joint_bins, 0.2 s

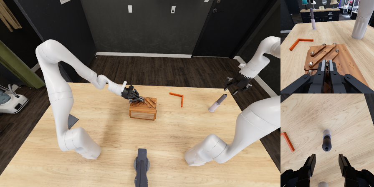R joints -47 24 -18 85 8 73 -2, 439 -593 1030, 0 0 -100, -50 -87 0, 50. L joints -20 50 -32 117 -64 50 154, 399 33 932, -16 -92 -37, -98 18 -1, 6. Camera -83 4 1581, 64 4 -77, 6 -100 0

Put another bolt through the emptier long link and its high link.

128 128 128 128 128 128 128 149 128 130 129 127 129 128 129 16
